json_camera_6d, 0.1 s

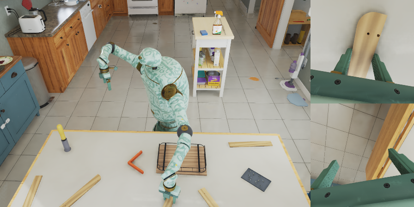R -370 -142 1924, 4 80 60, 45 52 -73, 110. L 82 544 1416, 4 80 60, 92 21 -34, 44. Base. Camera 1305, -4 -80 -60
{"right": {"position": [-0.370, -0.142, 1.924], "rotation": [0.893, -0.295, 0.339, 0.447, 0.519, -0.729], "gripper": 0.110}, "left": {"position": [0.082, 0.544, 1.416], "rotation": [0.400, -0.564, 0.723, 0.916, 0.209, -0.343], "gripper": 0.044}, "base": [0.000, 0.000, 0.000]}

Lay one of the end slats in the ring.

{"right": {"position": [-0.370, -0.142, 1.924], "rotation": [0.893, -0.295, 0.339, 0.448, 0.518, -0.729], "gripper": 0.110}, "left": {"position": [0.081, 0.537, 1.410], "rotation": [0.399, -0.563, 0.724, 0.916, 0.209, -0.343], "gripper": 0.040}, "base": [0.000, 0.000, 0.000]}
